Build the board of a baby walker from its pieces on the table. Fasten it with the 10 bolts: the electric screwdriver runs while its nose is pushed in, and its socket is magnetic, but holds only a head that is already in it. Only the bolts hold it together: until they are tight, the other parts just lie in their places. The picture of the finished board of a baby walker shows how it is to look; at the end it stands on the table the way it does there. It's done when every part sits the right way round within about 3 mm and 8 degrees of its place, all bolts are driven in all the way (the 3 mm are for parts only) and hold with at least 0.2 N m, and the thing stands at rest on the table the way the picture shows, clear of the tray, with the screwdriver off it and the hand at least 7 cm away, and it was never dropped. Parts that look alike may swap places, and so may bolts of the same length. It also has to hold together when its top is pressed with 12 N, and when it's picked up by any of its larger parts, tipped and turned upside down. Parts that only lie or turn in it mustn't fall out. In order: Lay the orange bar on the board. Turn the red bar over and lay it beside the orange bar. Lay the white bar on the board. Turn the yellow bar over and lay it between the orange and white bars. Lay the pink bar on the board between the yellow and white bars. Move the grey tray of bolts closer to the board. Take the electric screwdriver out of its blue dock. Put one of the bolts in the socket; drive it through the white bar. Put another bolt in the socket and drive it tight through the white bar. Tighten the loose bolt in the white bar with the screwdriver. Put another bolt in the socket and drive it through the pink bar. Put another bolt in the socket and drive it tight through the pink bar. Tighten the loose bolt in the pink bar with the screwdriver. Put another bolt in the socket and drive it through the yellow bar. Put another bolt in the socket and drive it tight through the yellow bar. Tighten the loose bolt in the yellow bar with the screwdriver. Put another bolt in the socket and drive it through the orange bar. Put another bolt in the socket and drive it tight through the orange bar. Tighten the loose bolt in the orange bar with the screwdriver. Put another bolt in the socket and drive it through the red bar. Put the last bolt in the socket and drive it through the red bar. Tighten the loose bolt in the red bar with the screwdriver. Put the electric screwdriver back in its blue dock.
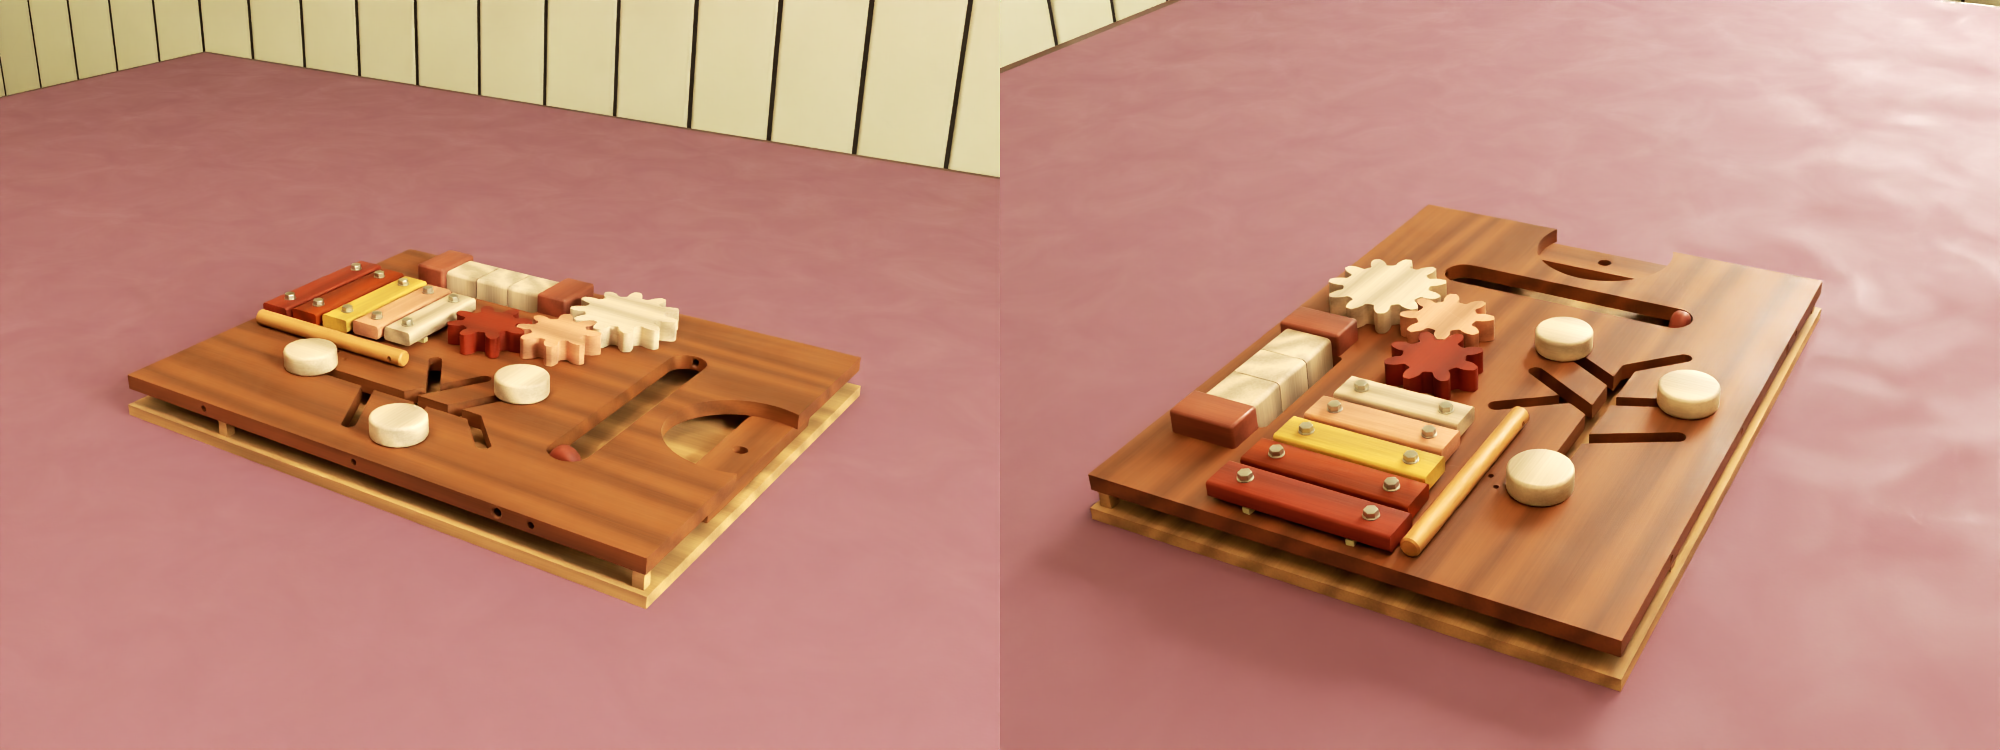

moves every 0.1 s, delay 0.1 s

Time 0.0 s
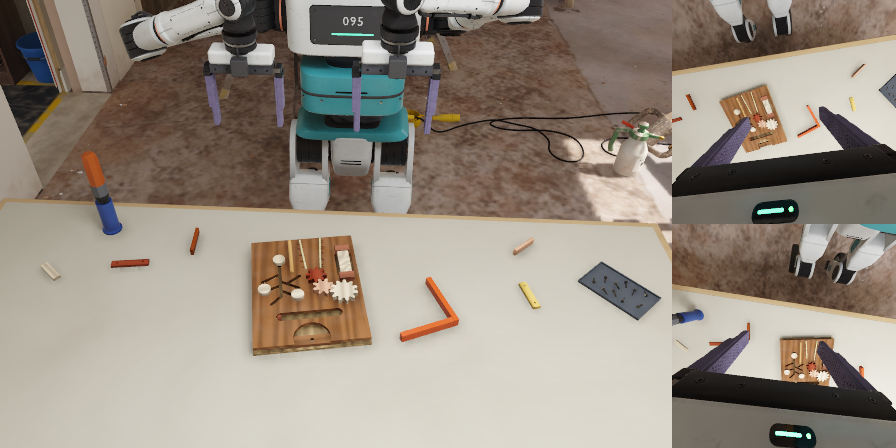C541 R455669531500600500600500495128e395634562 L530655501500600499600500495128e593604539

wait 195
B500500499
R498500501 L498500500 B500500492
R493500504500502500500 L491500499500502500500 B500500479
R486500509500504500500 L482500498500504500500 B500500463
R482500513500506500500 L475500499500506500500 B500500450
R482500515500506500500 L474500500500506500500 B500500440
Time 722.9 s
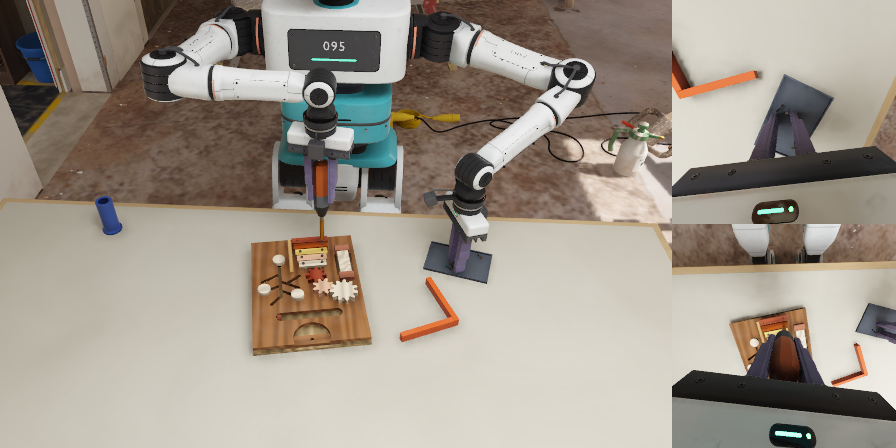C541 R495700502500600500597500477034e420630509 L572741490500600499474501597023e628646534

R500500501
R499500500
R500500500
R501500500
hold
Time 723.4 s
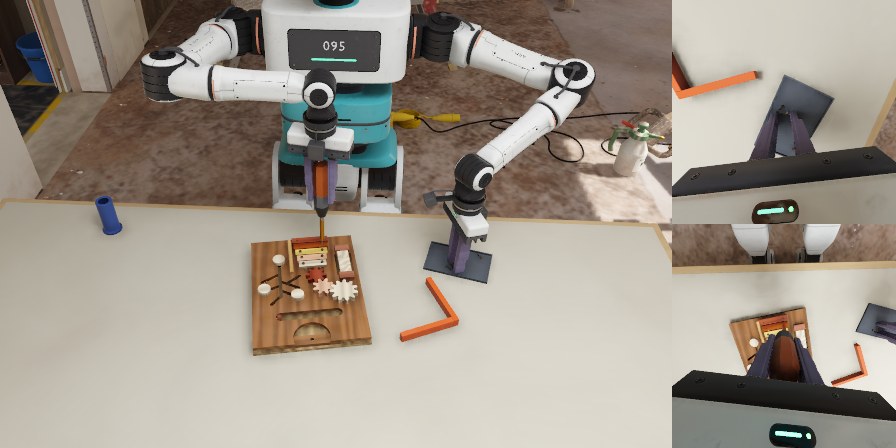C541 R495700502500600500597500477034e421630509 L572741490500600499474500597023e628646534

R501500501
R500500502
hold
R500500500
R501499499
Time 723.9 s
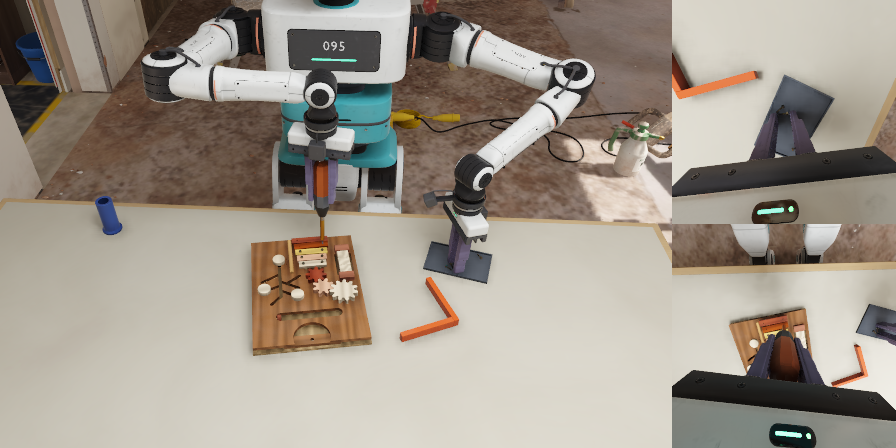C541 R495700503500600500597500478034e421630509 L572741490500600500474500597023e628646534

hold
hold
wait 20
L500501500500500500497
L500501500500500500508
R500500499
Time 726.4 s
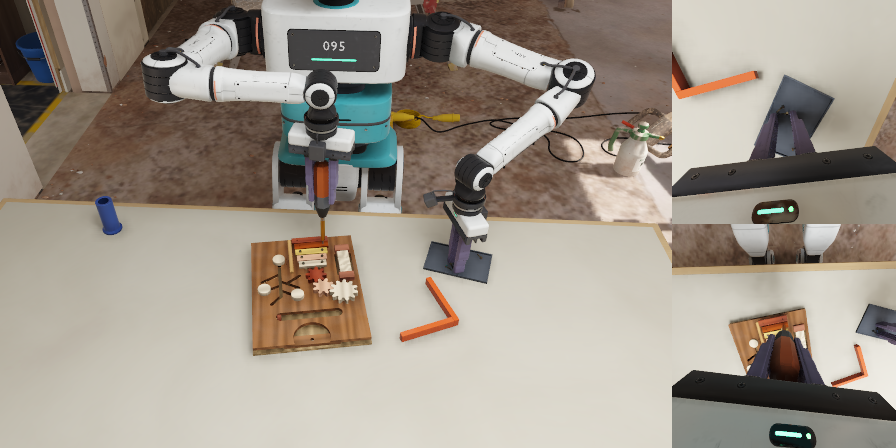C541 R495700502500600500597500477034e421630509 L572741490500600500474500597023e628646534

R499501499
R499502498 L500501500500500500497
R499502498
R500501499
R501500501 L500501500500500500508
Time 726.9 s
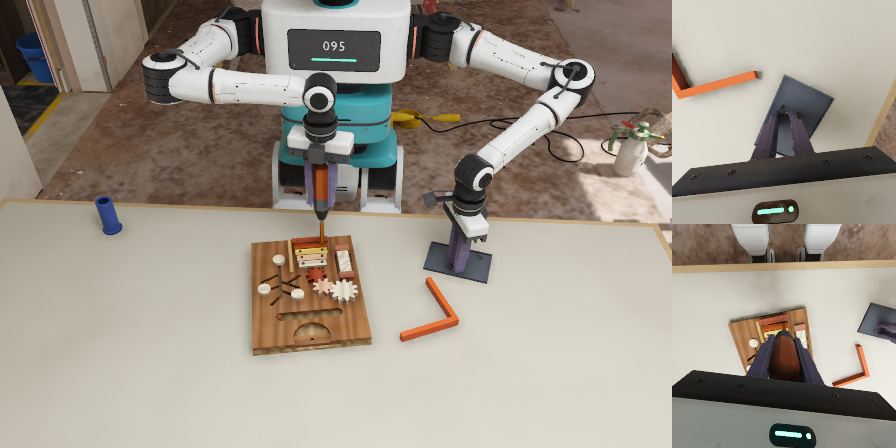C541 R495702502500600500597500477034e420631509 L572741490500600500474500597018e628646534

R502500502 L500501500500500500497
R501500503
R499499503
R498499501
R498500498
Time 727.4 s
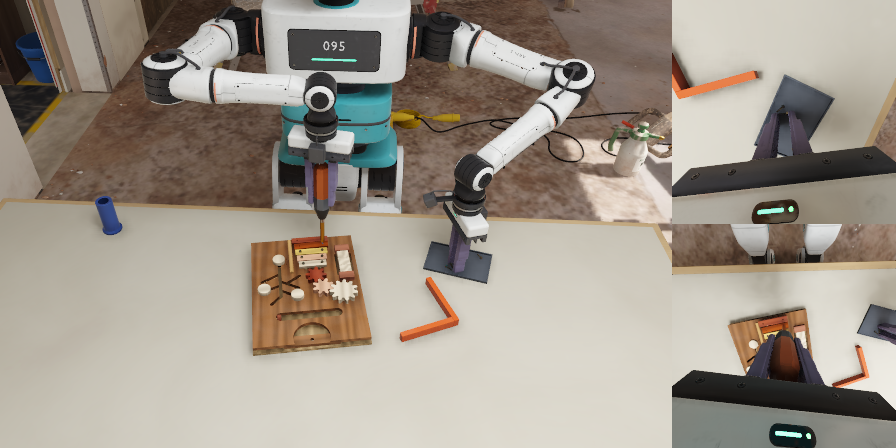C541 R495702503500600500597500478034e420631509 L572741490500600500474500597018e628647534

R500500497
R501500498 L500501500500500500496
R502500500 L500501500500500500508
R501499501
hold
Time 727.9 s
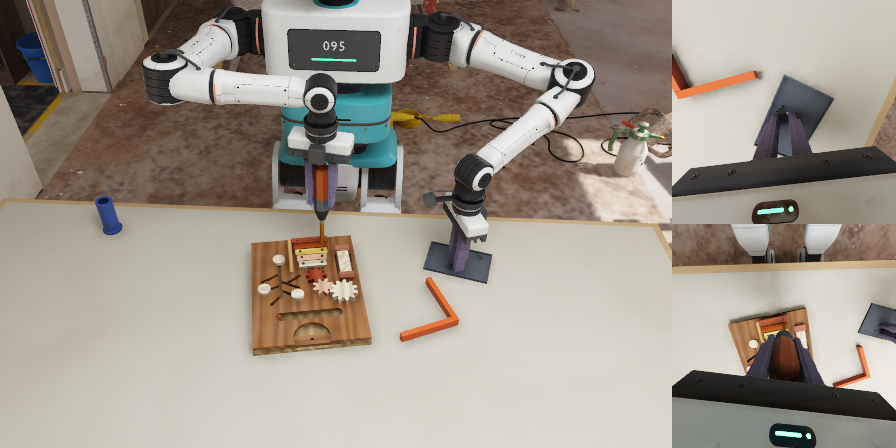C541 R495702502500600500597500477034e421631509 L572741490500600500474500597018e628647534

R500500501
hold
R499500500
R500500499
hold
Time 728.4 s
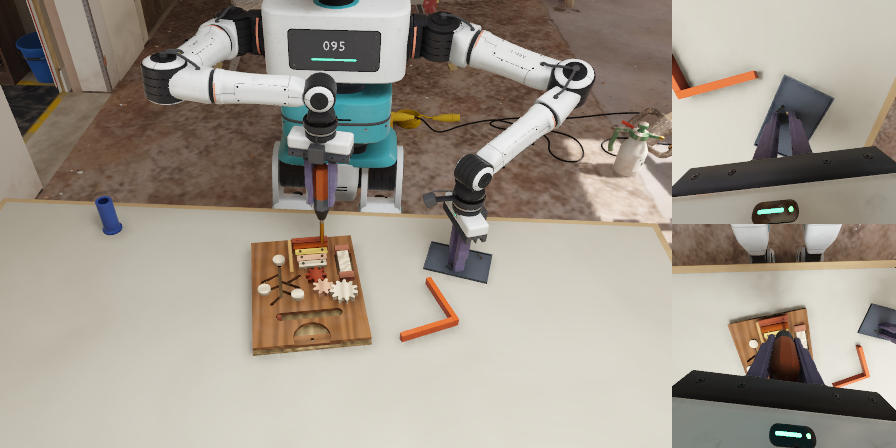C541 R495702502500600500597500477034e420631509 L572741490500600500474500597018e628647534

R501500500
hold
hold
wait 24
R501501500 L501499499
R501502500 L502497500
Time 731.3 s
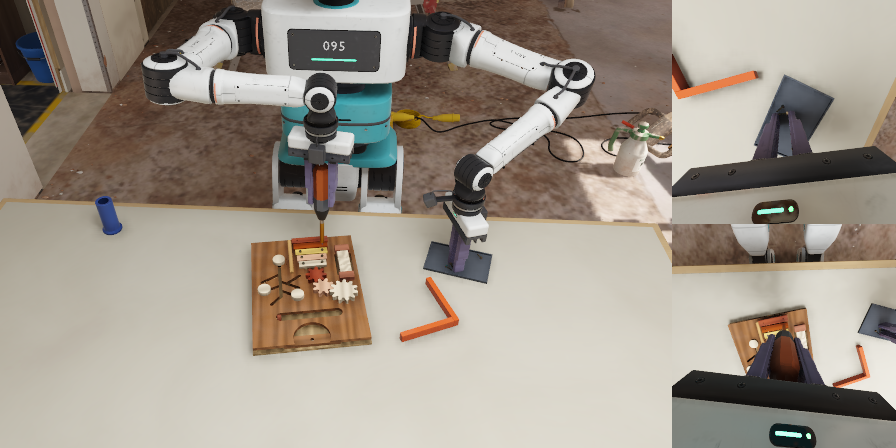C541 R495702502500600500597500477034e421631509 L572741490500600500474500597018e628646534

R500503500 L505495501
R500503501 L507496501
L507499500
R500503500 L507502499
L505504499
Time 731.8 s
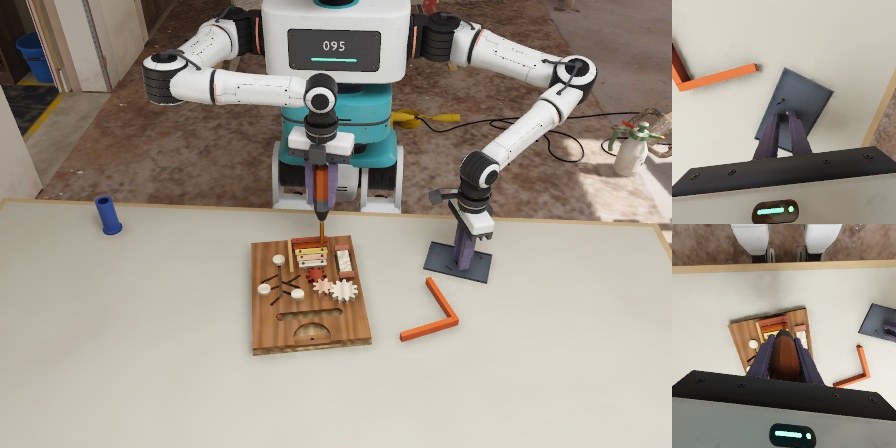C541 R495703502500600500597500478034e421631509 L576740490500600500474500597018e630646536

L502504500
L500503499
R500503500 L500502499500500500515
L500501500500500500505
hold
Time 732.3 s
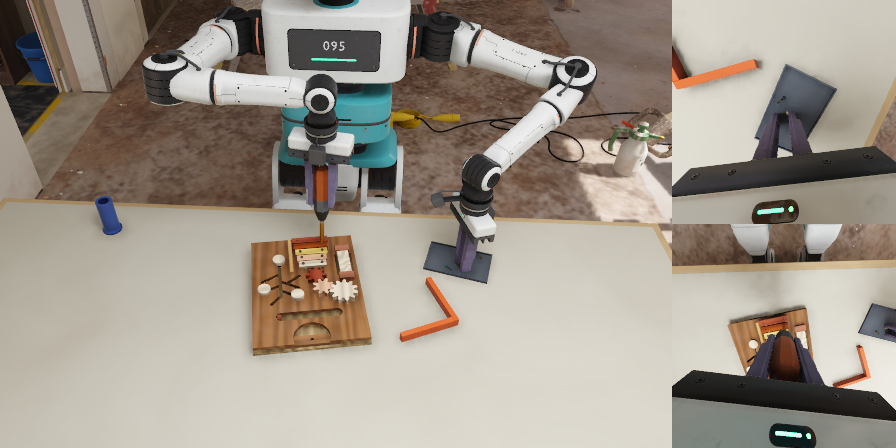C541 R495703502500600500597500477034e421631509 L576741490500600500474500597026e630646536

hold
L500501500500500500497
hold
hold
R500503500 L500501500500500500497
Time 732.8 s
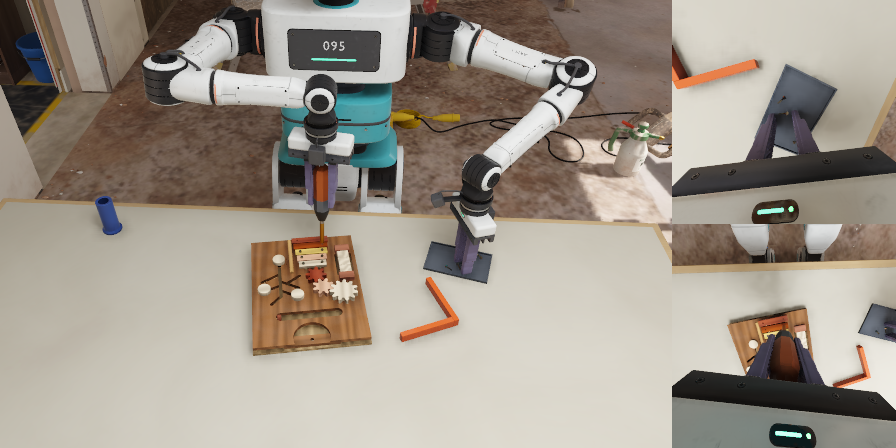C541 R495703502500600500597500478034e421631509 L576741490500600500474500597030e630646536

hold
hold
R500503499 L500500500500500500496
L500498499
L500496499500503500497
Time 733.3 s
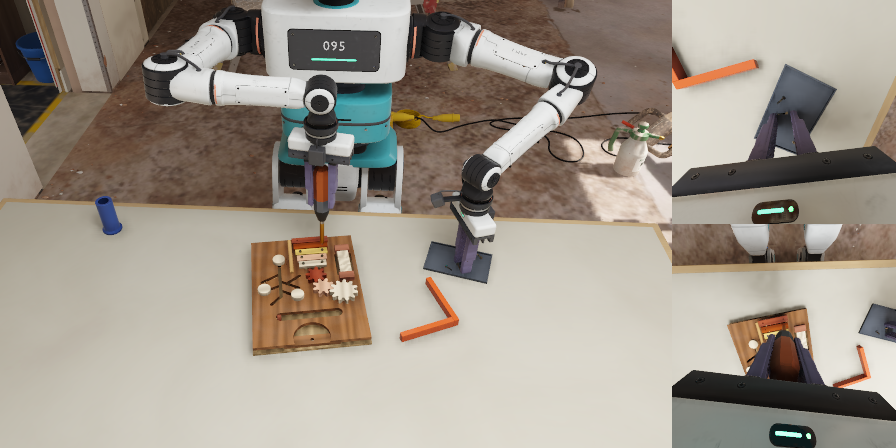C541 R495703502500600500597500478034e421632508 L576741490500600500474500597026e630646536

R500503500 L499495500500508500500
L499494499500515500497
L499494498500523500500
L499496497500530500497
L499498496500536500500e499495497
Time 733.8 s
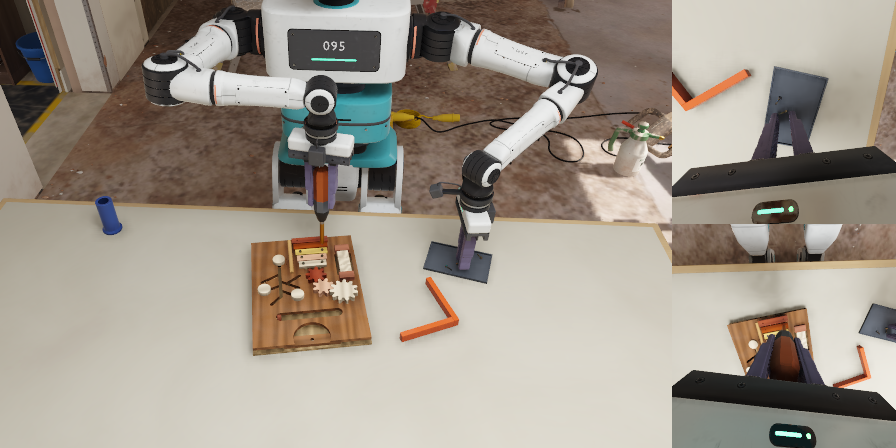C541 R495703502500600500597500478034e421632508 L575738490500600500509500600017e630645536

L499499496500540500497
L498500496500541500500
L498500497500541500497
L498499497500541500500
L499499496500539500500
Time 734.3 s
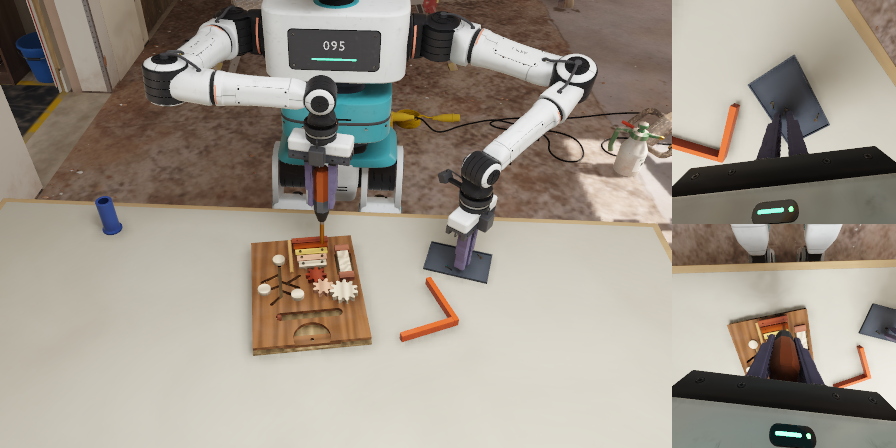C541 R495703502500600500597500478034e421632508 L575738488500600499576501565011e629644535

L499500496500534500500
L499500497500527500500e498496496
L499499498500519500500
L500499499500511500503
hold
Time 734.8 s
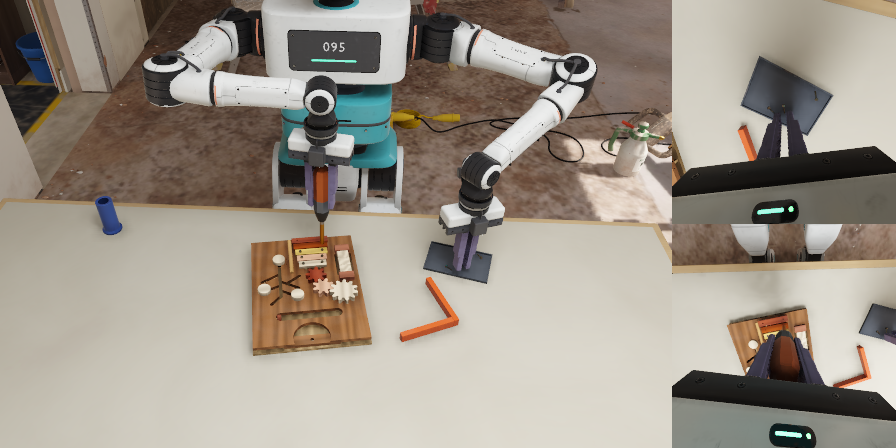C541 R495703502500600500597500478034e421632509 L574737487500600499597501526011e628643533

hold
hold
R500500499 L500500500500500500497
R500499500
R500498500
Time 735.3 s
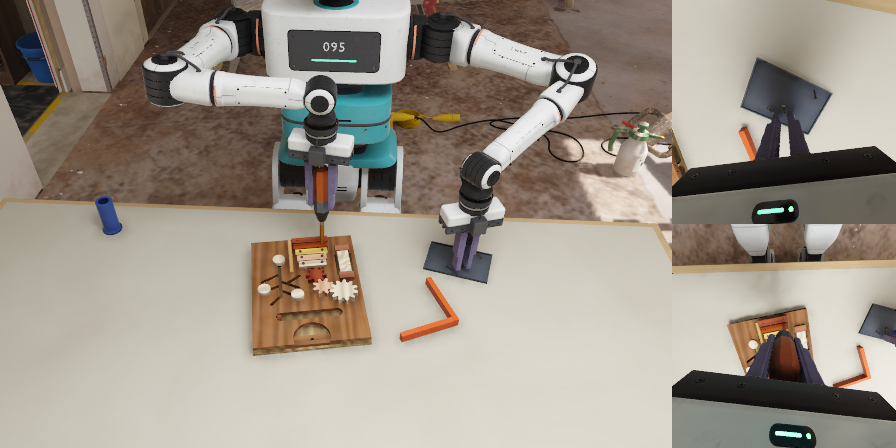C541 R495703502500600500597500477034e421632509 L574737487500600499597501525010e628643533

R501498500
hold
hold
hold
hold
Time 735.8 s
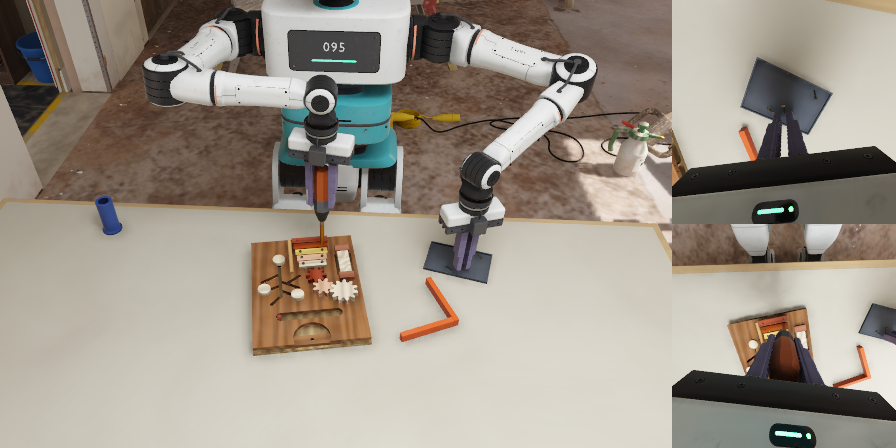C541 R495703502500600500597500477034e421632508 L574737487500600499597501525010e628643533

hold
hold
hold
hold
hold
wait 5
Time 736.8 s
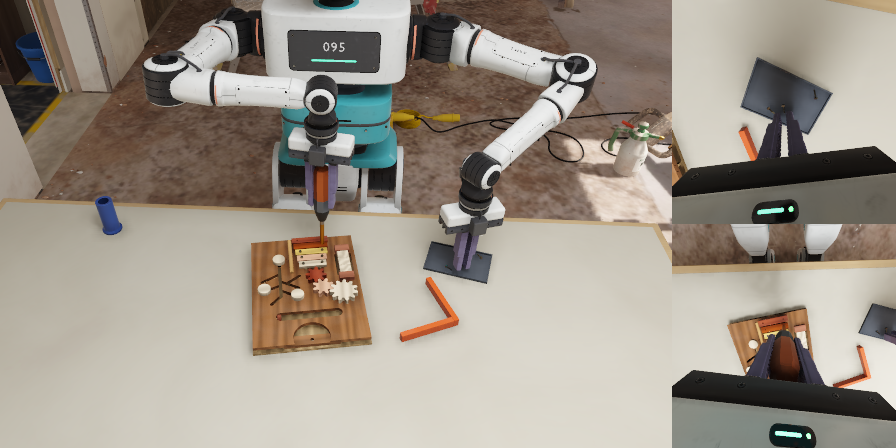C541 R495703502500600500597500477034e421632508 L574737487500600499597501525010e628643533

hold
hold
hold
hold
hold
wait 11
